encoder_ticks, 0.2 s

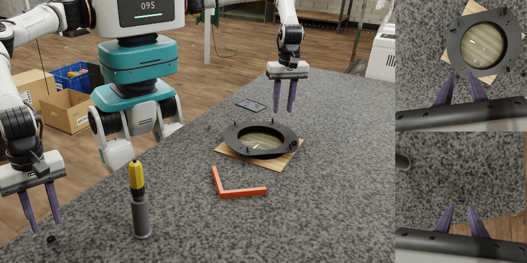R joints 90 51 -113 55 -76 71 0, 541 -485 819, -1 0 -100, 2 -100 0, 38. L joints 105 55 -121 95 -83 71 8, 476 333 866, 0 1 -100, -48 -88 0, 38. Torso joints 356. Base. Camera 1240 -520 1400, -73 48 -49, 55 84 0
3068,2631,762,2670,1183,2859,2046,38,3246,2673,669,3134,1102,2857,2140,38,356,0,0,2048

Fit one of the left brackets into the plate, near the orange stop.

3068,2631,762,2670,1183,2859,2046,38,3235,2673,668,3131,1089,2860,2047,38,356,0,0,2048
